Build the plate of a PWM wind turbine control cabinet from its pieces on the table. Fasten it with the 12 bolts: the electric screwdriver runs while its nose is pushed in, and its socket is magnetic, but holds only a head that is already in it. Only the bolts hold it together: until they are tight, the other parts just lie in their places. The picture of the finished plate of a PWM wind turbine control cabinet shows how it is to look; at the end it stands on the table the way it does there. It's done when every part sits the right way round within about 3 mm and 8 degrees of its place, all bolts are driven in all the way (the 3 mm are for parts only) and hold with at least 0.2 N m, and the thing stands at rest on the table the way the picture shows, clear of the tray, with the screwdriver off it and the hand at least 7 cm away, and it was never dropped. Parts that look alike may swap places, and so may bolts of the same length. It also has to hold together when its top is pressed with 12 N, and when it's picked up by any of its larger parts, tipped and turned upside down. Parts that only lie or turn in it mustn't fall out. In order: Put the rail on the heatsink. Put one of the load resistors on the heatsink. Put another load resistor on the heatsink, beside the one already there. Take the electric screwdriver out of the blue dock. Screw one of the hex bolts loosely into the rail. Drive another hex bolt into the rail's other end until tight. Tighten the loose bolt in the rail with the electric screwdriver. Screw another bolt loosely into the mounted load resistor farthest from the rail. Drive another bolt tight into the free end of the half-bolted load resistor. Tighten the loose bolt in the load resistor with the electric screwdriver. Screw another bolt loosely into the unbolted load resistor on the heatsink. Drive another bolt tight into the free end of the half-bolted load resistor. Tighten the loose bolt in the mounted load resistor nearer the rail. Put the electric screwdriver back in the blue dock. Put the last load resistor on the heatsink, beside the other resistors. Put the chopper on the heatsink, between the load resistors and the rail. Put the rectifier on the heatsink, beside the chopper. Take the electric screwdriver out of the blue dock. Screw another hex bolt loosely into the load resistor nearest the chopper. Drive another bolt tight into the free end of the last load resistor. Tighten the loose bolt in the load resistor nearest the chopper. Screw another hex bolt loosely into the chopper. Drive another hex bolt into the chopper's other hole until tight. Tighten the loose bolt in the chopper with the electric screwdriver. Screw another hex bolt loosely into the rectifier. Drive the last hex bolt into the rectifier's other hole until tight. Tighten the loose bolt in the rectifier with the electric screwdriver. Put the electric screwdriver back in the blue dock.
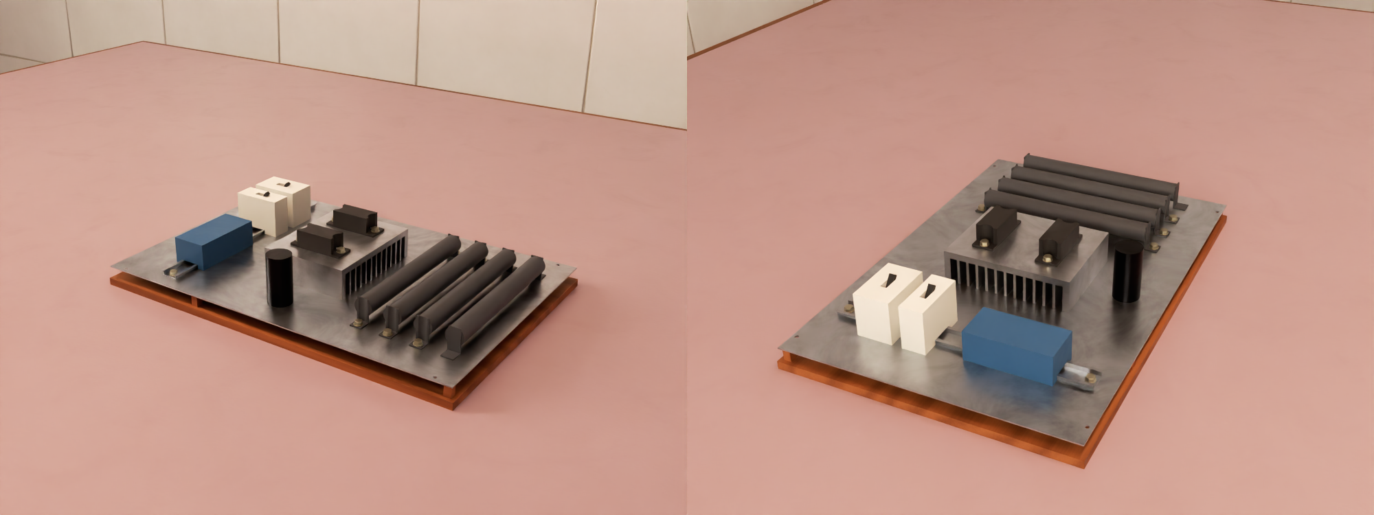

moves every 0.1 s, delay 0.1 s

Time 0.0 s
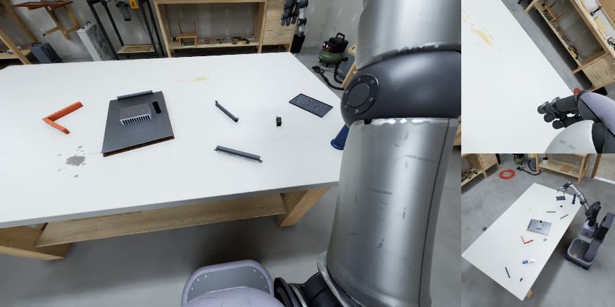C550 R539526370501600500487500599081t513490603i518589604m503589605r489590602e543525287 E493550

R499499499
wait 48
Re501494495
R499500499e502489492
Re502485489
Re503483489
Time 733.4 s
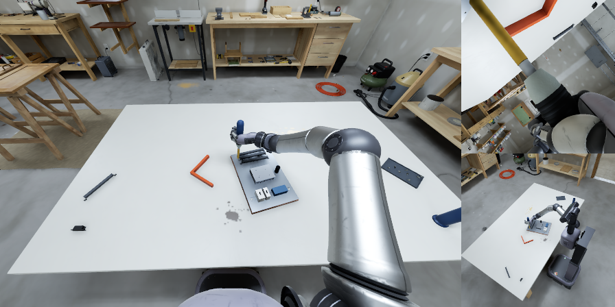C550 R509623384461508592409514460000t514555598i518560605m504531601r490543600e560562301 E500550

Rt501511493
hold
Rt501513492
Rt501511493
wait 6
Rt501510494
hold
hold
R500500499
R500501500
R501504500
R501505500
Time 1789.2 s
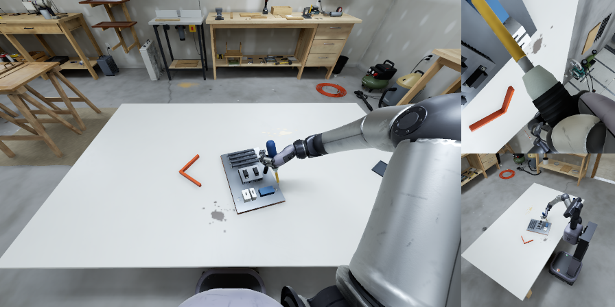C550 R533618346436536568440532427000t514556598i518561605m504532601r490544600e566536286 E500550

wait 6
Rm500497499
hold
hold
R498498501t501510494
R496497504500500501500
R492495512501500505500
R487493521503500510500
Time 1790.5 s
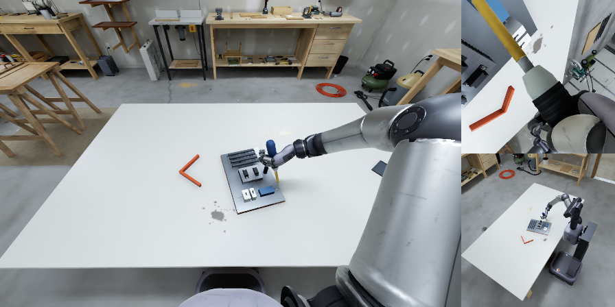C550 R533618347436536568440532427000t514556598i518560605m504532602r490544600e566536286 E500550

R483491529504500514500
R480491534505500516500
R479491536505501516500
R480493535505501516500
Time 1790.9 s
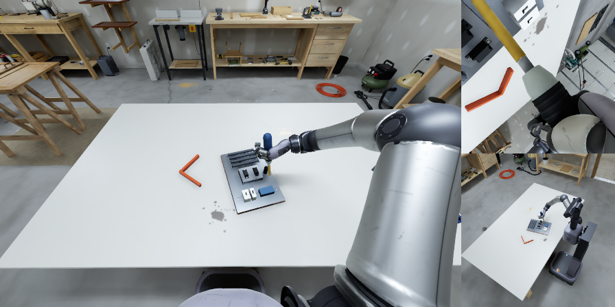C550 R528615355432525569436527428000t514555598i518560605m504532602r490544600e567543290 E500550

R483499528505501514500
R488505519504500510500
R493508510
R496506503
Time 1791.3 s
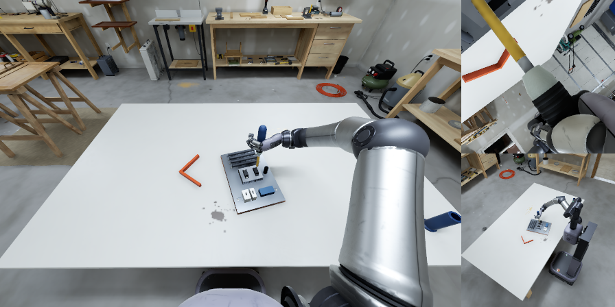C550 R523615365430510570432520429000t514555598i518560605m504532602r490544600e566553296 E500550

R497504500500501501500
hold
hold
R499499499
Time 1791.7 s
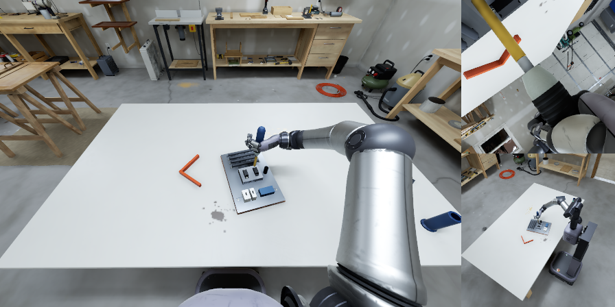C550 R522617366430508571432519430000t514555598i518560605m504532602r490544600e566556297 E500550

hold
hold
hold
hold
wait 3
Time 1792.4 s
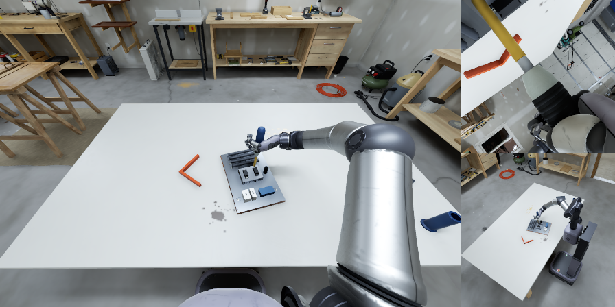C550 R522617366430508571431519430000t514555598i518560605m504532602r490544600e566556297 E500550

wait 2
R499499498
R499500497
R499500496
hold
R500499497
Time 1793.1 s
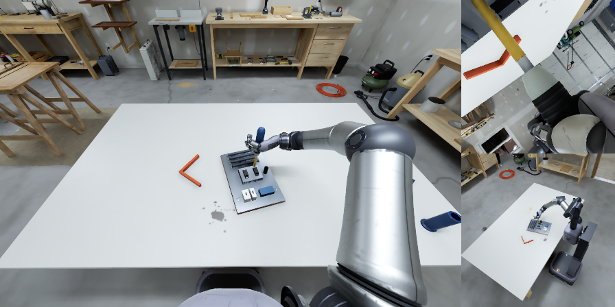C550 R522617366430508571431519430000t514555598i518560605m504532602r490544600e566556297 E500550

hold
hold
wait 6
R498499499
R498500499
